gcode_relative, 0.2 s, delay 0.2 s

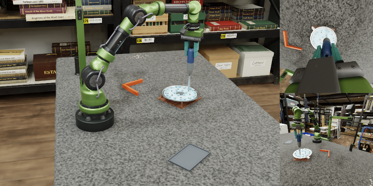R 489 159 999, 4 4 -100, 79 -61 1, 34. Camera -90 -1337 1534, 19 88 -43, 98 -21 1

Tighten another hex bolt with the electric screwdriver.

G91 G1 X-0.3 Y-0.4 Z0.9 A0.0 B0.0 C0.0 S0.0
